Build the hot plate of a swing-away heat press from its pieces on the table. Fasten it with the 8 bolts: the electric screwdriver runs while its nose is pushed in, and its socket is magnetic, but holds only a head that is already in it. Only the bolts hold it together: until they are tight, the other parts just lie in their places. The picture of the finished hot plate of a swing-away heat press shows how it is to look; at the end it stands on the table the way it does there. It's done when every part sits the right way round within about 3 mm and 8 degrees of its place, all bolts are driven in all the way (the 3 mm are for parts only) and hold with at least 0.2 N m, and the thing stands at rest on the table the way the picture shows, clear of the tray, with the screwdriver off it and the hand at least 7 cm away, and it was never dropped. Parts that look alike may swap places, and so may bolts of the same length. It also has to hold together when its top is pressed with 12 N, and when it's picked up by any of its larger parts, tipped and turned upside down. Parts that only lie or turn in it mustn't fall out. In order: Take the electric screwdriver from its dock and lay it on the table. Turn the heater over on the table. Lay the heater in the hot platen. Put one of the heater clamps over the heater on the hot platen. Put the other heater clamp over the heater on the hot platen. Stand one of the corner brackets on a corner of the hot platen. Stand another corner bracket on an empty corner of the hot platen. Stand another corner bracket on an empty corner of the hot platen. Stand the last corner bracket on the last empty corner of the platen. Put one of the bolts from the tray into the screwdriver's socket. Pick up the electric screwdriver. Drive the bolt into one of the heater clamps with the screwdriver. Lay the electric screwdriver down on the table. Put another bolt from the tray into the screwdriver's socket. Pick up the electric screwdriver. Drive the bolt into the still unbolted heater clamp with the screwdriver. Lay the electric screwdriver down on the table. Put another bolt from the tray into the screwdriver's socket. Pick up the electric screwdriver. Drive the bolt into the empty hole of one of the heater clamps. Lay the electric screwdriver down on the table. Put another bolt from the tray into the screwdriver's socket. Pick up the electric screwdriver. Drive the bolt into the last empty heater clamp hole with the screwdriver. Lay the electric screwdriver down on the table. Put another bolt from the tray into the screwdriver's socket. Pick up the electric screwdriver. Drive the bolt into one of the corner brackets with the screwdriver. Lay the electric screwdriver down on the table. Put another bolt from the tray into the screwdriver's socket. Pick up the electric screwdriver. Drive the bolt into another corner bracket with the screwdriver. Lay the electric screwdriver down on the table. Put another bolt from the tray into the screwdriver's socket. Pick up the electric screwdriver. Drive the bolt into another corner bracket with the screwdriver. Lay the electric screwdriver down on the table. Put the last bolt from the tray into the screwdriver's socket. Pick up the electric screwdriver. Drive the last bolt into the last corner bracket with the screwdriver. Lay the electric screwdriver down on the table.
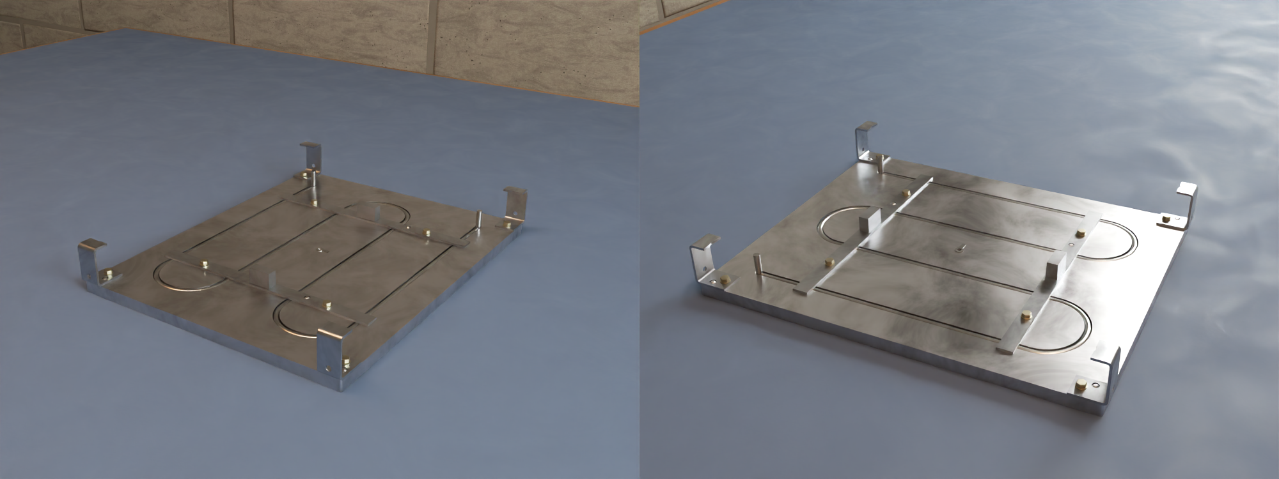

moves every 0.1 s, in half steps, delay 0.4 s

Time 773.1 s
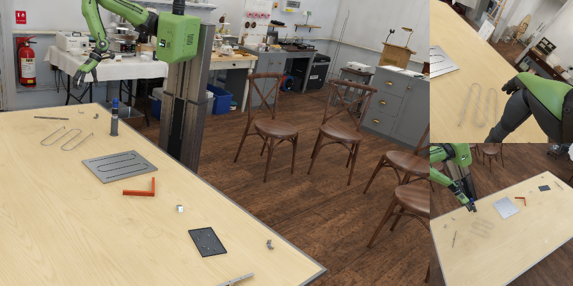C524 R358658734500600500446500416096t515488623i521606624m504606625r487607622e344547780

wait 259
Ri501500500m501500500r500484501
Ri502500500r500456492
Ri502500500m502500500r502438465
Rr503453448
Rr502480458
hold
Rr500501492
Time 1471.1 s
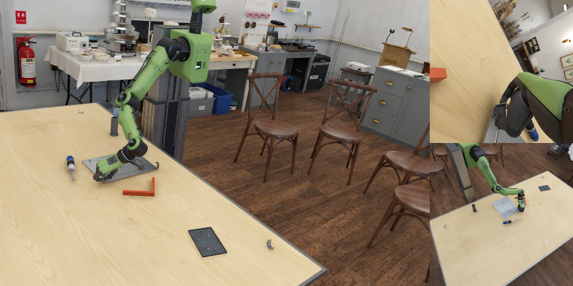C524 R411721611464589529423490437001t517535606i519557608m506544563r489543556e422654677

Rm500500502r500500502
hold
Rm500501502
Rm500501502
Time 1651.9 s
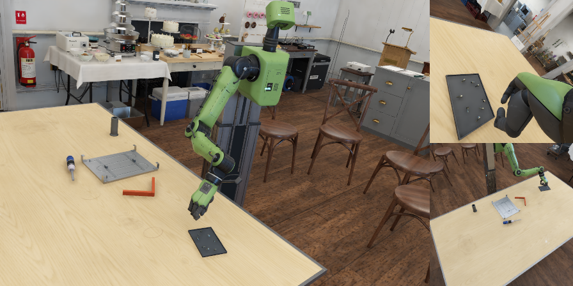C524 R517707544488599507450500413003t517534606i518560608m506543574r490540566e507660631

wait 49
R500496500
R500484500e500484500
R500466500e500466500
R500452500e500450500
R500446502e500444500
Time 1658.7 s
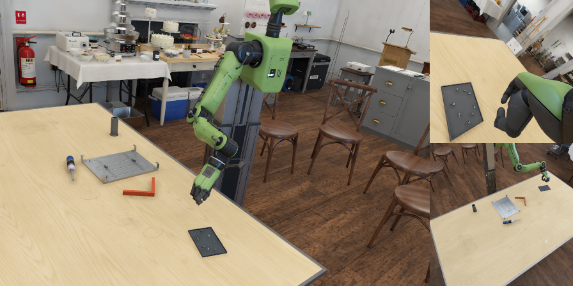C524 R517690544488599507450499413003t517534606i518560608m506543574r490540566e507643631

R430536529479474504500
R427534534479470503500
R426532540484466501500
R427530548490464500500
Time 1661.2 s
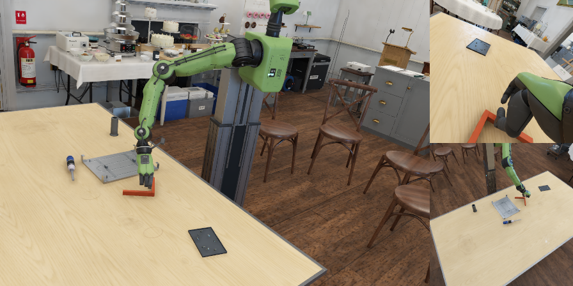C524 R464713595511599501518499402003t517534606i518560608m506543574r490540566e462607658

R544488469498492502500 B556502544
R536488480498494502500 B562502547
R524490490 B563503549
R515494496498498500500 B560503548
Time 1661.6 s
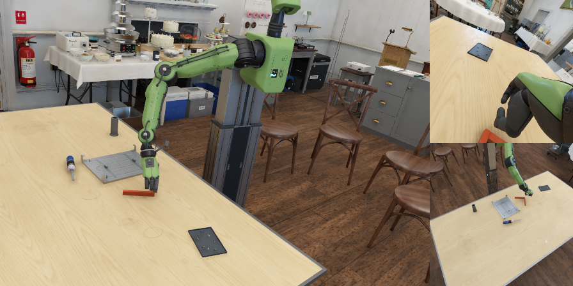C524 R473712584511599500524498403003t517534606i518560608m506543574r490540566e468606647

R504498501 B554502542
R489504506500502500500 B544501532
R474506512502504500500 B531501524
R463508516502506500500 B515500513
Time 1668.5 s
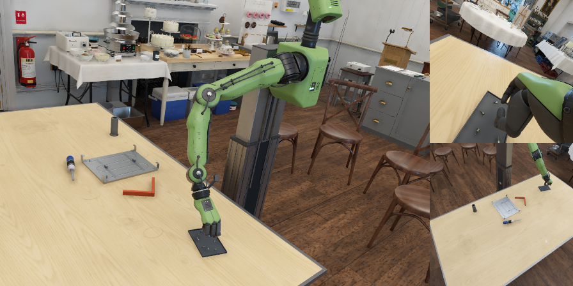C524 R529713528510599504545499411003t517534606i518560608m506543574r490540566e510607589

R509536516493508507500
R510530514495506505500
R508522512497506504500
R507516509
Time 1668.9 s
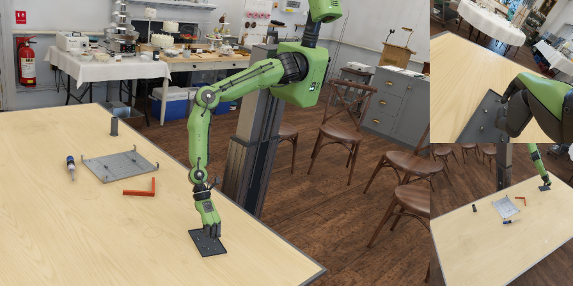C524 R530716530508600502543498410003t517534606i518560608m506543574r490540566e510609591

R505512505500502502500
hold
R502500500
R502498500500500500500
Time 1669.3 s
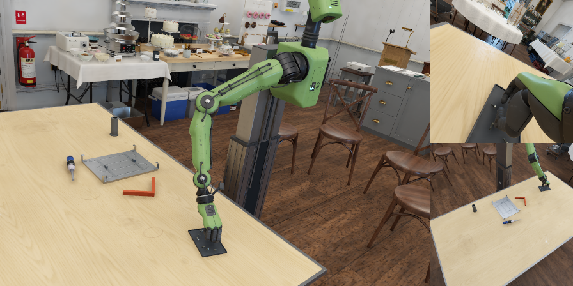C524 R531722532505600499539497408003t517534606i518560608m506543574r490540566e511616596

R500500500
hold
hold
hold
hold
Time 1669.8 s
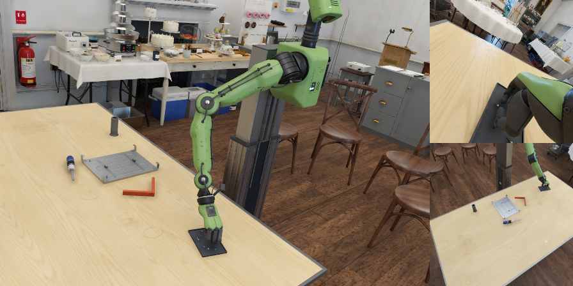C524 R532723533504600498538497408003t517534606i518560608m506543574r490540566e512617597

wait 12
R502500498502506500500
R506502499504518503500
R511504498506524503500
R512506500504524501500
R512506500502518500500
R508508501
R504508501
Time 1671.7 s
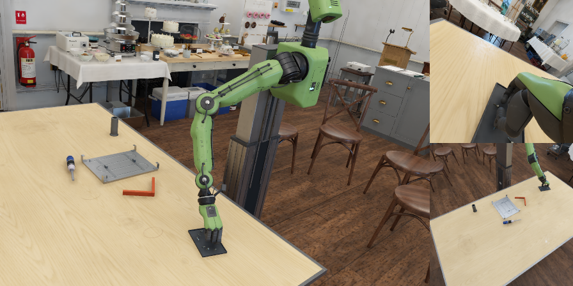C524 R532723533503600499533498406003t517534606i518560608m506543574r490540566e512618597

hold
hold
R500500498500500500500
hold
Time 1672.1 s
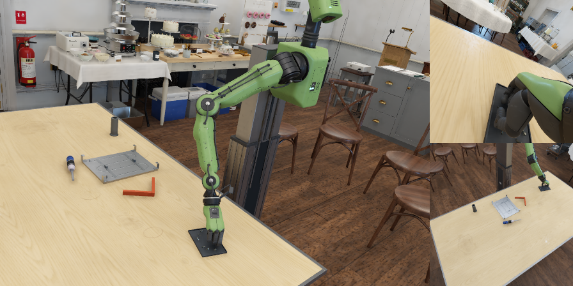C524 R535725533503600500521500402003t517534606i518560608m506543574r490540566e513619598

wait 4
R502502502
R502504502
hold
R500502500500500500500
hold
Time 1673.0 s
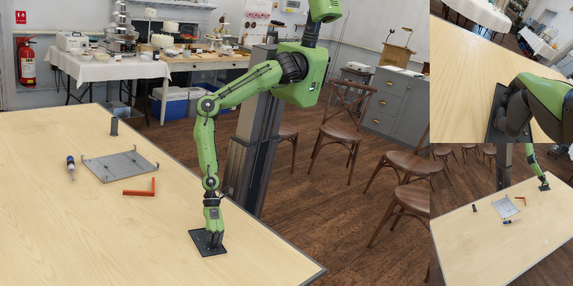C524 R535725532503600500521499402003t517534606i518560608m506543574r490540566e513620598

hold
hold
hold
Rt500505500i500496500
hold
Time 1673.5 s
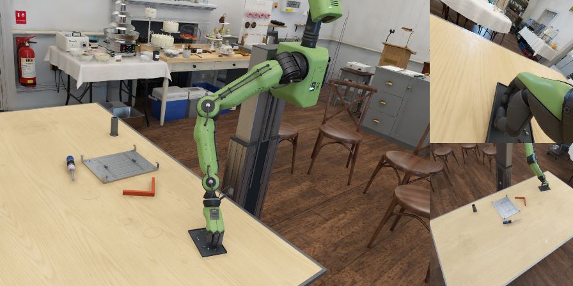C524 R535726533503600500521499402003t517534606i518560607m506543574r490540566e513621599

Ri500496500
Ri500496500
Ri500496500
Rt500501500i500496500
Rt500503500i500497500
Rt500504500
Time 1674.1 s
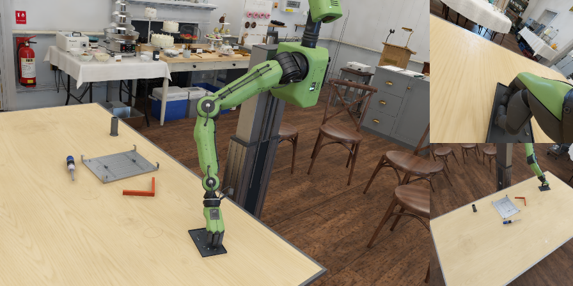C524 R535726532503600500521499402000t517538606i519556607m506543574r490540566e513621599

Rt500501499i500499499r500500499
Rt501502498i501497498m500500497r500500497
hold
R500500500m500500497r500500497
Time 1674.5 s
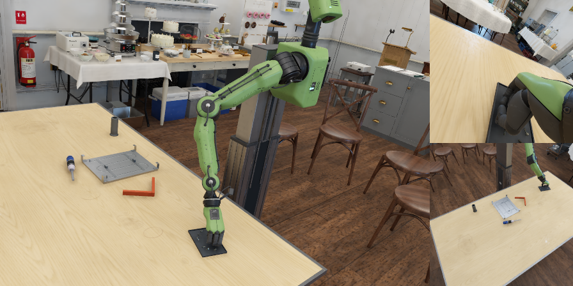C524 R535726532503600500521499402000t518539606i519553607m506543574r490540566e513621599

R502496500t500503499i500496499m500500497r500500497
R502492500m500500497r500500497
R502488498502500500500m500500497r500500497
R502484498m500500497r500500497
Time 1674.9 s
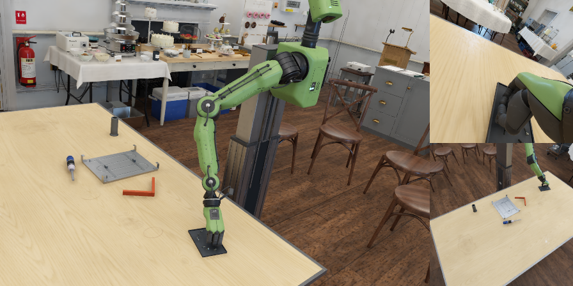C524 R535726532503600500521499402000t518540606i519553607m506543572r490541564e513621599

R500486500502500500500m500500497r500501498
R500490502r500501498
R500494500m500501498r500501499
Rr500501499
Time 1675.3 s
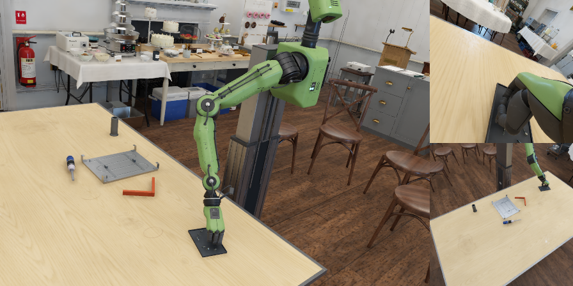C524 R535725532503600500521500402000t518540606i519552608m506543568r490541560e513620598

hold
hold
hold
hold
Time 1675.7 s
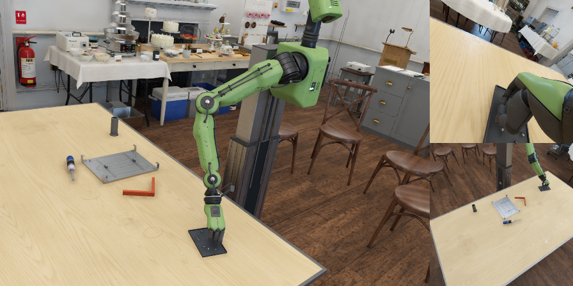C524 R535722532503600501521501402000t518540606i519552608m506544565r490542558e511617597

hold
Ri501496497
hold
hold
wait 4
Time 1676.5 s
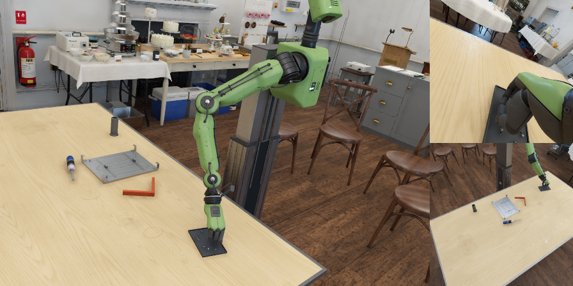C524 R535722532503600501521501402000t518540606i519552608m506545565r490542557e511617597

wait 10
Rt500502499
hold
hold
hold
hold
hold
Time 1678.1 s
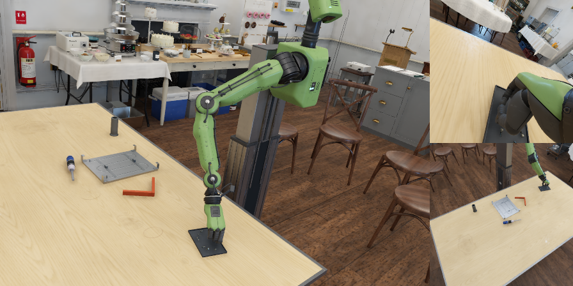C524 R535722532503600501521501402000t518540606i519552608m506545565r490542557e511617597

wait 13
Ri501496497
hold
hold
R498484502504500501500
R497466504508500501500
R513452484504498503500
R536448453495496503500
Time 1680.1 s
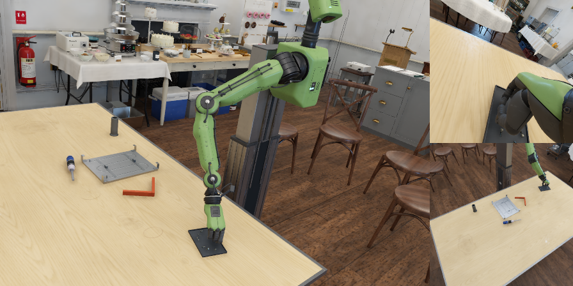C524 R535722532503600501521501402000t518540606i519552608m506544565r490542557e511617597

R552450432489498504500
R557456427483502505500
R555466428481512503500
R548476431479522503500
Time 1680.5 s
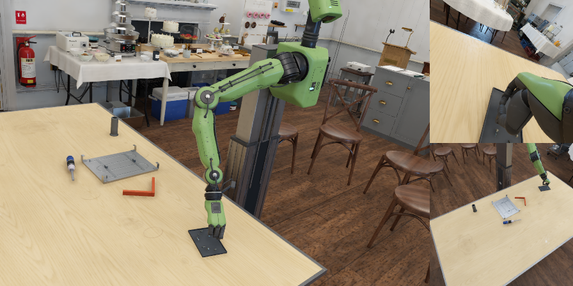C524 R535717532502600504521504402000t518540606i519552608m506544565r490542557e509609592

R541488440482530501500
R535494447486534500500
R531498449490536500500
R530500446494536501500
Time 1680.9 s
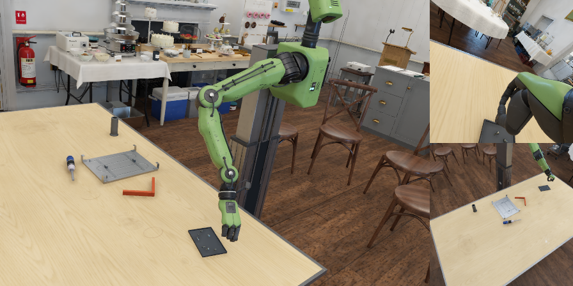C524 R546707517499600494519494402000t518540606i520552608m506544565r490542557e512608585

R532498443497536504500
R531492440499538504500
R529482436504538503500
R529474436506536503500
